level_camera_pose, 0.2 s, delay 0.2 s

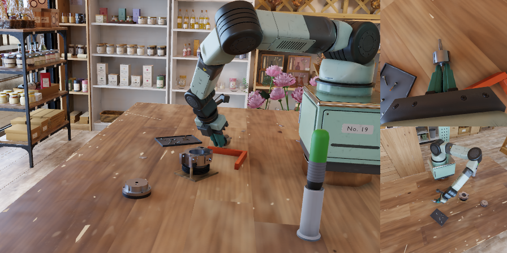R 114 409 1340, 34 82 46, 80 0 -60, 7. Camera 430, 1 26 97, 100 -3 0
R528602585534582546580500440007

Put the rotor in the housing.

R529600585534582546580500441000
